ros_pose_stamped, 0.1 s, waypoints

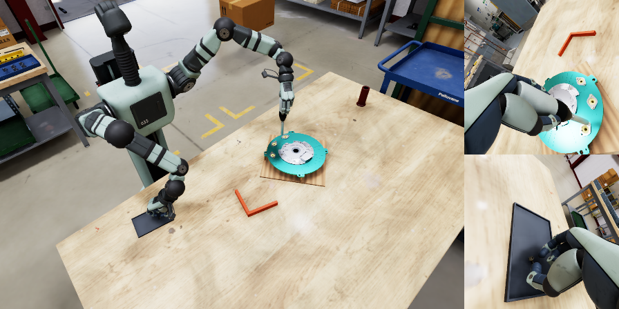R 429 -200 14, 0 -1 -100, -73 -69 1, 4, tips 14 27 91, 15 51 92, 5 37 62, -9 34 55. L 483 448 214, 1 -4 -100, -82 57 -3, 27, tips 13 -19 105, 20 -59 105, 5 -58 106, -9 -36 46. Base. Camera 1124 -329 983, -56 41 -72, 65 75 -7
right_pose: {position: {x: 0.4292, y: -0.1998, z: 0.0140}, orientation: {x: 0.918, y: -0.396, z: 0.002, w: 0.004}}
right_gripper: {position: 0.0043}
right_thumb: {thumb_x: 0.0145, thumb_y: 0.0272, thumb_z: 0.0908}
right_index: {index_x: 0.0150, index_y: 0.0514, index_z: 0.0918}
right_middle: {middle_x: 0.0054, middle_y: 0.0367, middle_z: 0.0623}
right_ring: {ring_x: -0.0088, ring_y: 0.0340, ring_z: 0.0552}
left_pose: {position: {x: 0.4829, y: 0.4476, z: 0.2138}, orientation: {x: 0.464, y: -0.886, z: 0.021, w: 0.006}}
left_gripper: {position: 0.0269}
left_thumb: {thumb_x: 0.0135, thumb_y: -0.0188, thumb_z: 0.1047}
left_index: {index_x: 0.0205, index_y: -0.0589, index_z: 0.1050}
left_middle: {middle_x: 0.0046, middle_y: -0.0577, middle_z: 0.1055}
left_ring: {ring_x: -0.0085, ring_y: -0.0363, ring_z: 0.0465}
base: {forward: 0.0000, left: 0.0000, turn_left: 0.000}

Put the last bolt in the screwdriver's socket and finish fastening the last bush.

right_pose: {position: {x: 0.4306, y: -0.1983, z: 0.0000}, orientation: {x: 0.916, y: -0.402, z: 0.002, w: 0.004}}
right_gripper: {position: 0.0046}
right_thumb: {thumb_x: 0.0147, thumb_y: 0.0267, thumb_z: 0.0898}
right_index: {index_x: 0.0149, index_y: 0.0516, index_z: 0.0919}
right_middle: {middle_x: 0.0054, middle_y: 0.0369, middle_z: 0.0622}
right_ring: {ring_x: -0.0088, ring_y: 0.0340, ring_z: 0.0553}
left_pose: {position: {x: 0.4820, y: 0.4473, z: 0.2146}, orientation: {x: 0.461, y: -0.887, z: 0.021, w: 0.005}}
left_gripper: {position: 0.0118}
left_thumb: {thumb_x: 0.0155, thumb_y: -0.0488, thumb_z: 0.0937}
left_index: {index_x: 0.0182, index_y: -0.0432, index_z: 0.1001}
left_middle: {middle_x: 0.0046, middle_y: -0.0428, middle_z: 0.0995}
left_ring: {ring_x: -0.0084, ring_y: -0.0353, ring_z: 0.0477}
base: {forward: 0.0000, left: -0.0004, turn_left: 0.000}
